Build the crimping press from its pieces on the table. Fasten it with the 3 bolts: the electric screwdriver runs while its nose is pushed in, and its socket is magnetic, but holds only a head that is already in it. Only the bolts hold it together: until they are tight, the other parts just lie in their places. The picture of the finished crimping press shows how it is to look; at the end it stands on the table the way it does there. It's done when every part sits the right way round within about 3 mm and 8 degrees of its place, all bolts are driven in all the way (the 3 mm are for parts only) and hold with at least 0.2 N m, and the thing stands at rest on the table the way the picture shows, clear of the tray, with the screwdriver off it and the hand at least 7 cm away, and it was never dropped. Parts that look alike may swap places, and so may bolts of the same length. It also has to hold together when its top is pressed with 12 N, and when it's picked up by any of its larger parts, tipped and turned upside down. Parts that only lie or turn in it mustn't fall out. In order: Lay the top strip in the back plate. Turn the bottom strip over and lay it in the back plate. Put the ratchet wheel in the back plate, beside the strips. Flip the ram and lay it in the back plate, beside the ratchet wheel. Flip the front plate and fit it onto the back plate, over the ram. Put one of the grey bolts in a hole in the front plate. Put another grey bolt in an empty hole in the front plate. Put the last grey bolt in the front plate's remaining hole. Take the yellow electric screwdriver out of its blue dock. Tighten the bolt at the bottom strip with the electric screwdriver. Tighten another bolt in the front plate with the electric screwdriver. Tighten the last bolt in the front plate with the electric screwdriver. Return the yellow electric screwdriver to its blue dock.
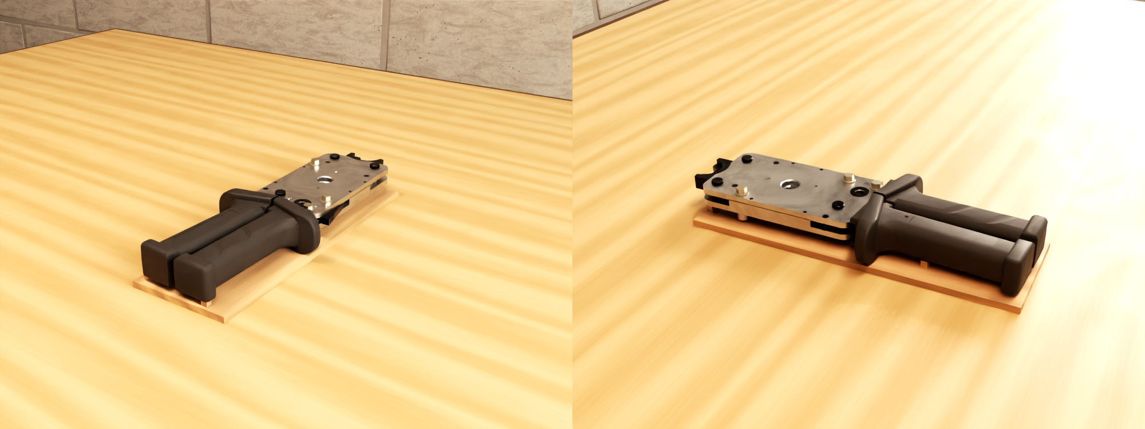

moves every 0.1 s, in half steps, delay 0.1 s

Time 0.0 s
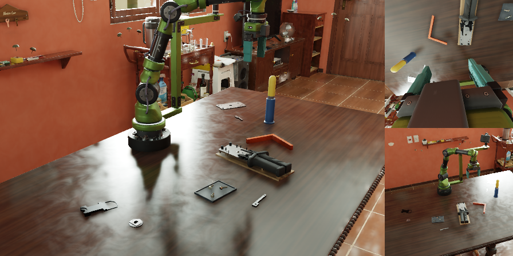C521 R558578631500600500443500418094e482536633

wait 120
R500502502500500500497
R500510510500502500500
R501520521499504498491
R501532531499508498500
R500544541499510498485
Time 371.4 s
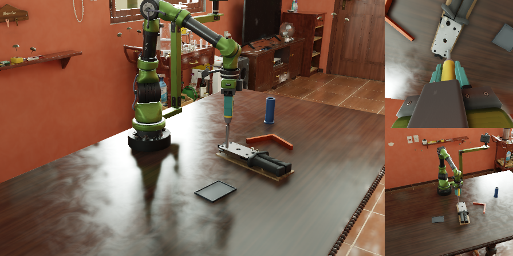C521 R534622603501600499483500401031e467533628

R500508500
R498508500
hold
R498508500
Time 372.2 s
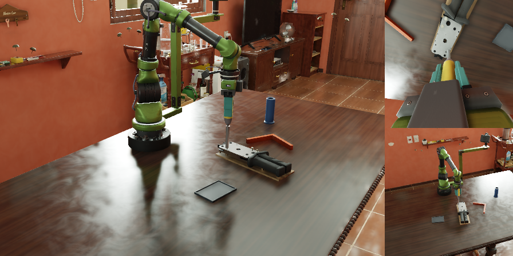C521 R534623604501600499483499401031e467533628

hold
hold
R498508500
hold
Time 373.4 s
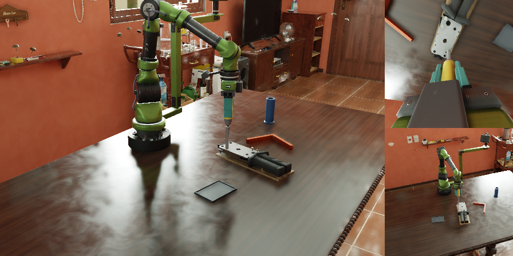C521 R534624604501600499483499401031e467533628

hold
R500508500
hold
hold
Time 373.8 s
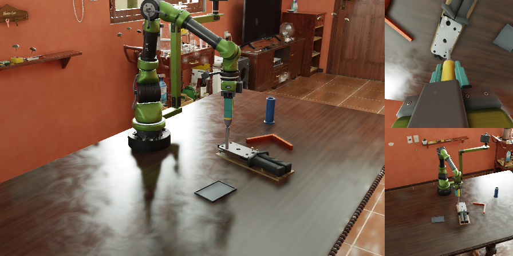C521 R534624604501600499483500401031e467534628

hold
hold
hold
hold
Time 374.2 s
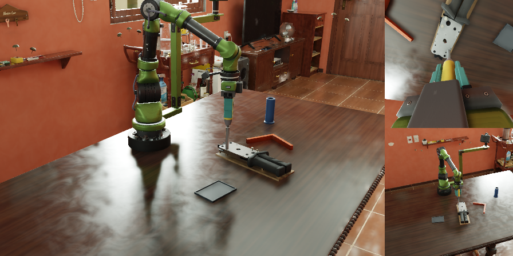C521 R534624604501600499483500401031e467534627

hold
hold
hold
hold
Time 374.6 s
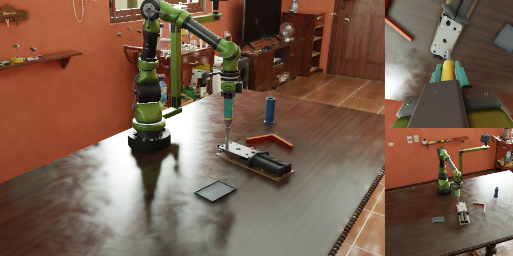C521 R534624603501600499483500401031e467534628

hold
hold
hold
hold
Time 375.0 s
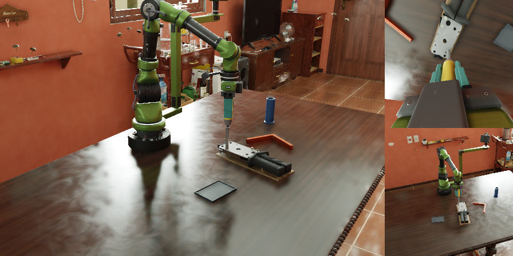C521 R534624603501600499483500401031e467534627

hold
hold
hold
hold
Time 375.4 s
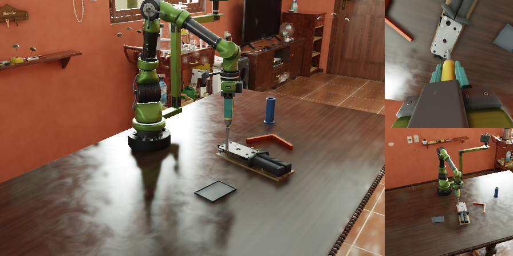C521 R534624603501600499483499401031e467534627

hold
hold
hold
hold
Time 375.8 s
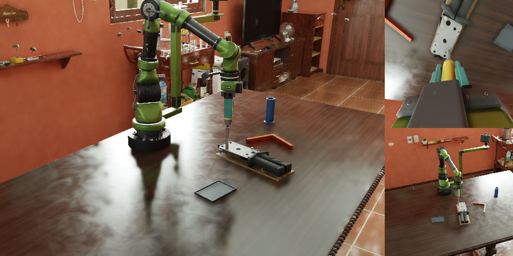C521 R534624603501600499483499401031e467534627

hold
hold
hold
hold
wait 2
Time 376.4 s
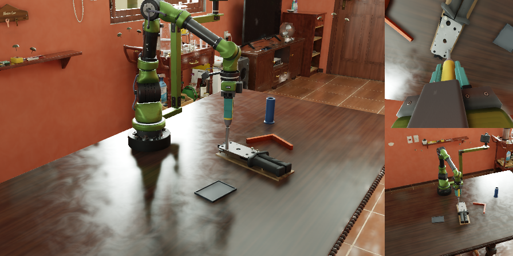C521 R534624603501600499483499401031e467534627

hold
hold
hold
hold
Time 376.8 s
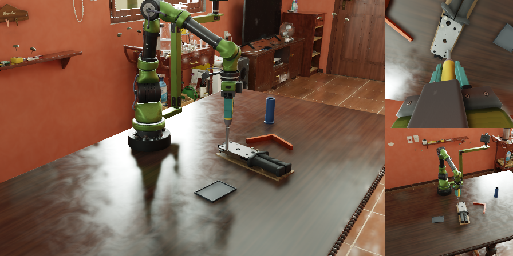C521 R534624603501600499483499401031e467534627

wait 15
R498500501
R498492501
R498490501
R498486500
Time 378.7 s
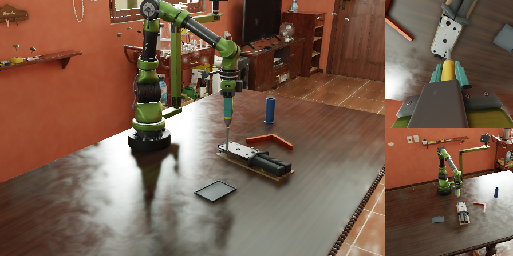C521 R534623604502600499483499401031e466533629

R500476500
R504472499
R522480493
R543490486e520508437
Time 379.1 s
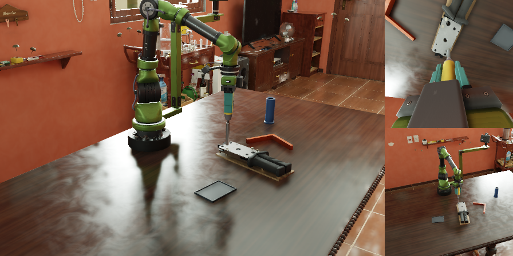C521 R536618603501600499483500401031e467533629

R556498483
R561500480
R562500482
R560500482
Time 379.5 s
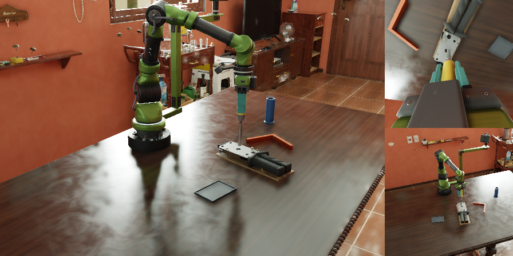C521 R549618599501600499483500402031e475538612

R549500485
R533498490
R517496496
R506498499
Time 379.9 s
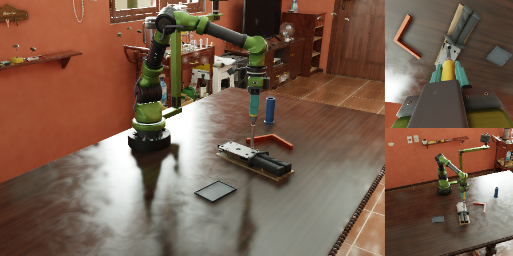C521 R556618597501600499483500401031e481541606

hold
hold
R500498500
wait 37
R501500504
R501502513
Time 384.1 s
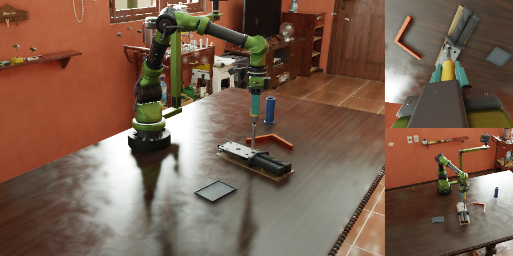C521 R557618597502600499483500401031e481541606

R502504519
R502504519
R501504513
R501504504
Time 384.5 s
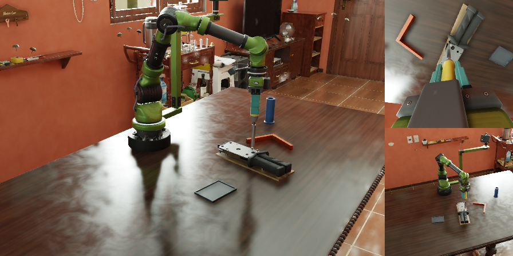C521 R557619600502600499483500401031e481541607

R500506500
R500506500
R500506500
R500510500
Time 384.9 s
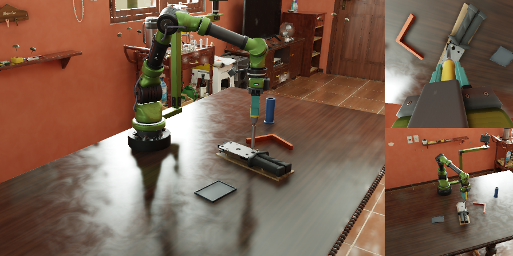C521 R557620601502600499483500401031e482541607

R499512498
hold
hold
hold
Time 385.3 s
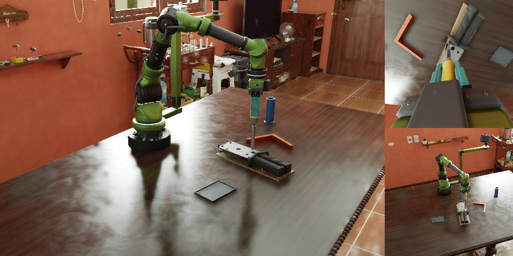C521 R557621600501600498483499402031e482542607

hold
hold
hold
hold
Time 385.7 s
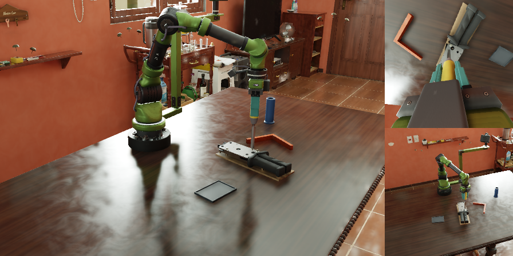C521 R557621600501600498483499402031e482542607

hold
hold
hold
R503502505
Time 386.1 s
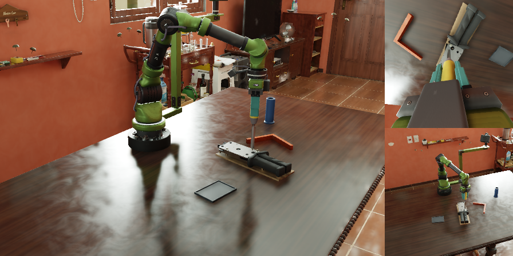C521 R557621600501600498483499402031e482542607

R504490507
R505490505
hold
R500502500
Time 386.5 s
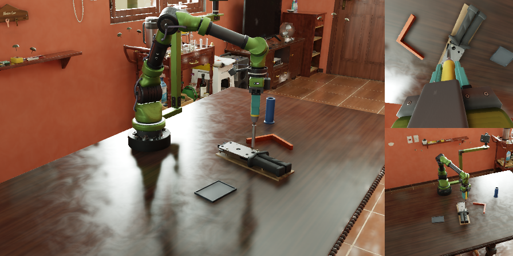C521 R558620601502600499483500402031e482541607

R500504502
R500506502
R498508500
R499510498
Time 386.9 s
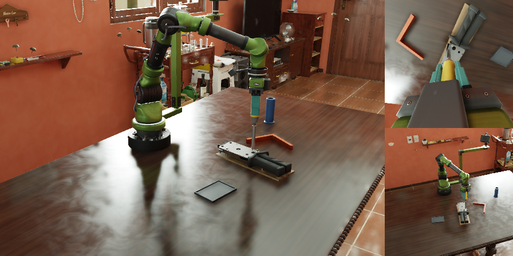C521 R558621601502600499483500401031e482542607

hold
hold
hold
R499508504
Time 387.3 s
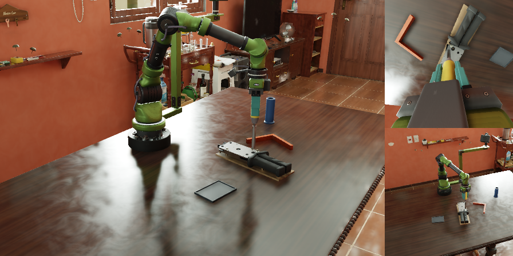C521 R558621600502600498483499402031e482541607

hold
hold
hold
hold
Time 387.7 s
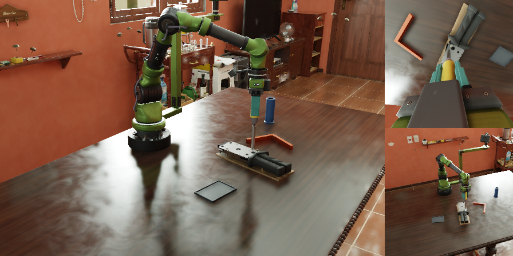C521 R557621600501600498483498402031e482542607

hold
hold
R500502498
R498490500
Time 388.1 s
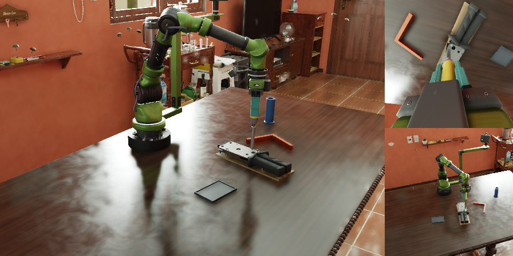C521 R557622601501600499483499401031e483542607

R498482500
R498488500
R500500498
R500506500
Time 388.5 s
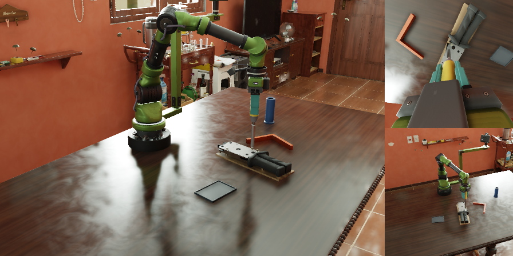C521 R557620601502600499483500401031e481541607

R500506500
R500508500
R500508500
hold
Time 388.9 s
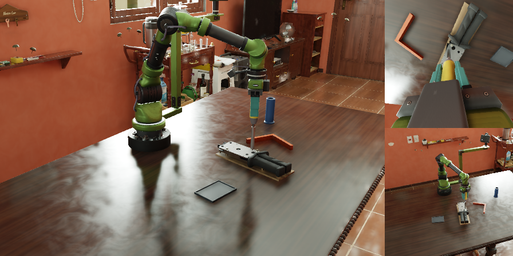C521 R557622601502600499483500402031e482541607

R502502500
hold
R500502500
hold
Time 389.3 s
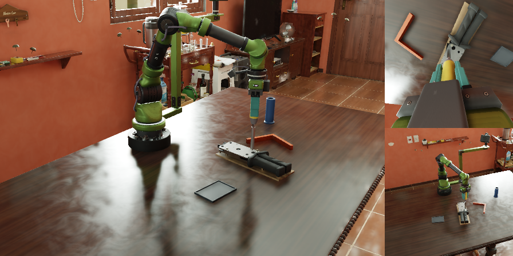C521 R557622601501600499483500401031e482542607

hold
hold
hold
hold
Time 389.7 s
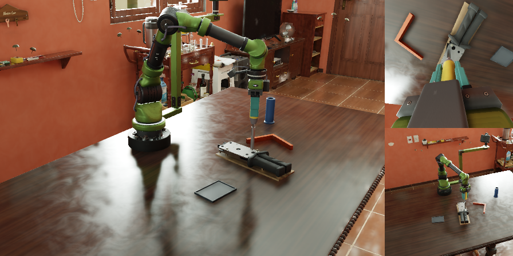C521 R557622601501600499483500401031e482541607

hold
hold
R500506500
R500510498
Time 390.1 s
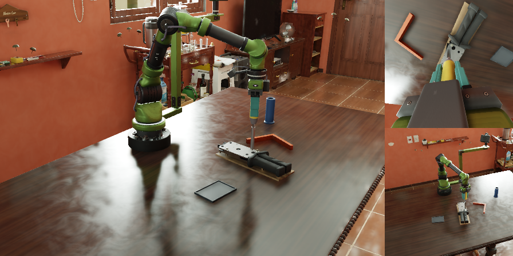C521 R557622601501600499483500401031e482541607

R500512498
hold
R500508500
R500508500
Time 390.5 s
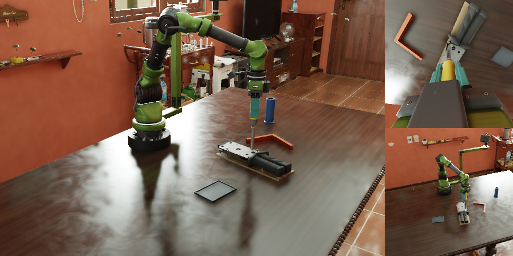C521 R557623601501600500483500401031e482542606

hold
R500508500
hold
R500508500
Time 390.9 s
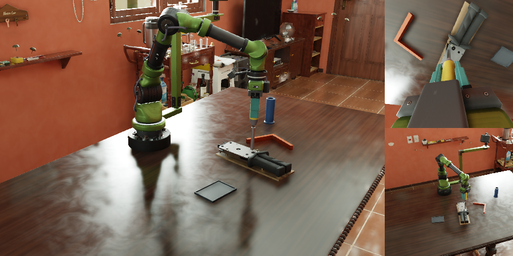C521 R557623601501600499483500401031e482542607

R500508500
R500510500
hold
hold
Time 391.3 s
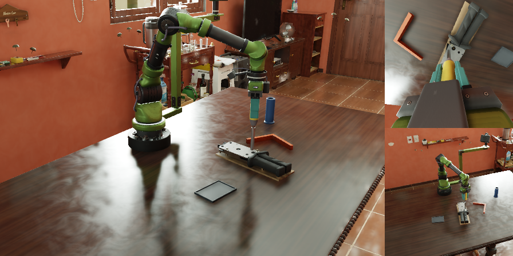C521 R557623601501600499483500401031e482542606

hold
R500508498
hold
hold
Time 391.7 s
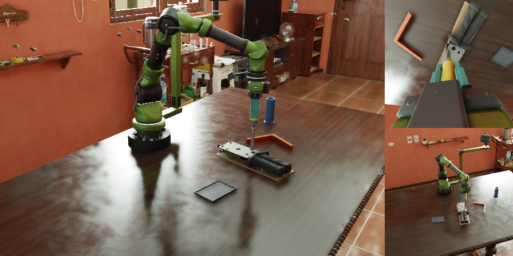C521 R557623601501600500483500401031e482542606

R500508500
hold
hold
hold
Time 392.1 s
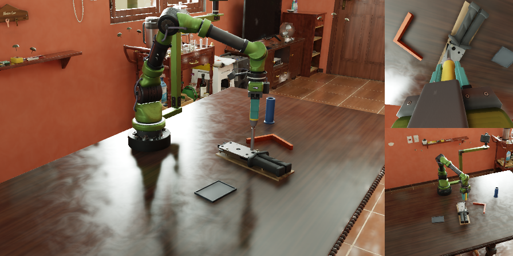C521 R557624601501600499483500401031e482542606

hold
hold
hold
hold
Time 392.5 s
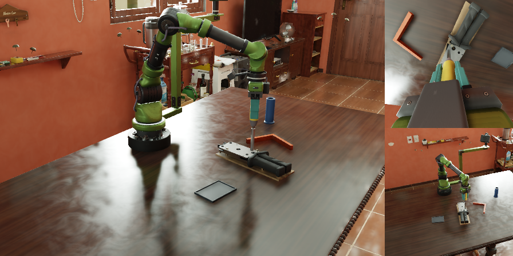C521 R557624601501600499484500401031e482542606

R500506500
hold
hold
hold
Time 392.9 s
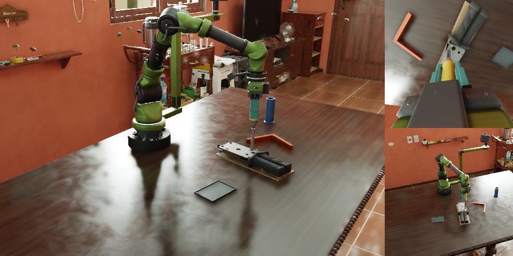C521 R557624601501600499483500401031e482542606

hold
hold
hold
hold
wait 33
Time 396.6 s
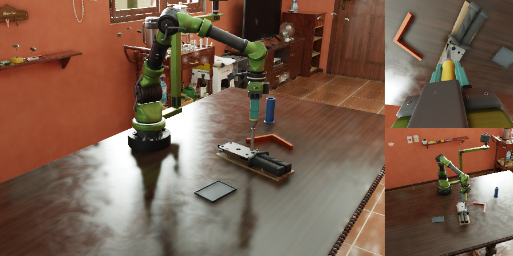C521 R557624601501600499483500402031e482542606

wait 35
R500500498
R500494498
R502490499
R502484500
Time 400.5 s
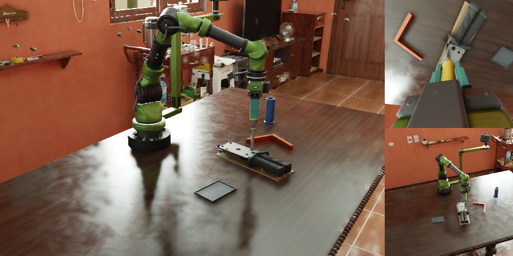C521 R557623601502600500483500401031e482542606

R502476500
R502476500
R511482497
R522488493
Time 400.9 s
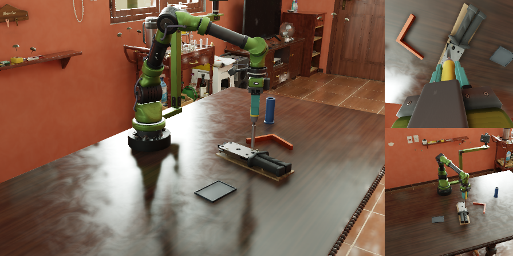C521 R558619601502600499483500401031e482541607

R522496493e519516480
R518498494
R511498497
hold
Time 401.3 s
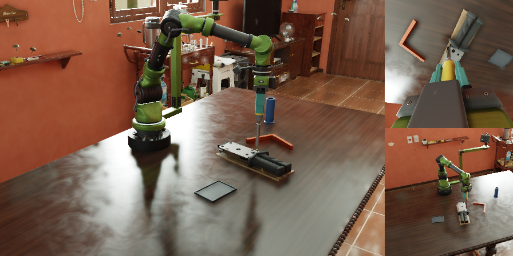C521 R562618599502600499483500402031e485544604

hold
hold
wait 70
R498502493
R495504486
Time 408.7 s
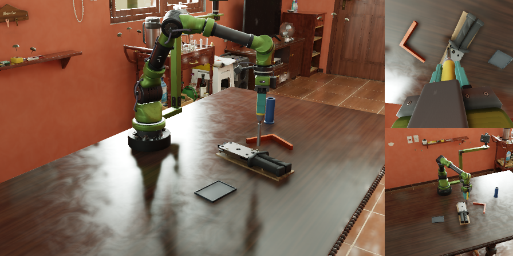C521 R562618599502600499483500401031e485544604

R496504484
R495504486
R496508491
R499512498
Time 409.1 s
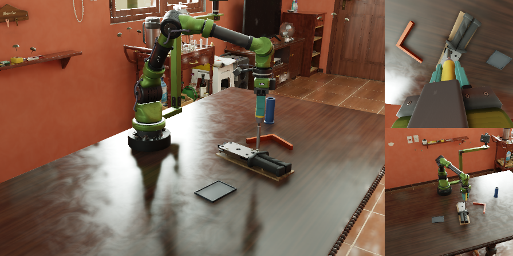C521 R561619596502600499483500401031e485544603

R500512500
R500510500
R500508500
R500504500500500502500
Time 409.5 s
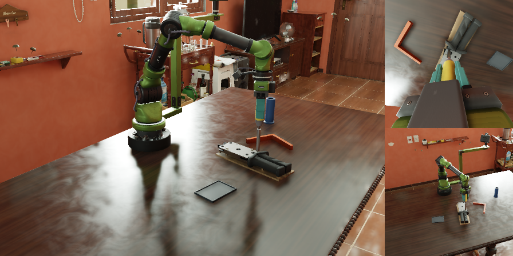C521 R561622596502600499483499401031e485544603

hold
hold
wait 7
R498506500
R499512498
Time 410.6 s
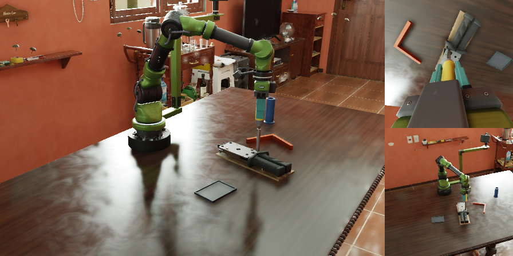C521 R561622596501600499483499401031e485545603

R500514498
hold
hold
R499508498
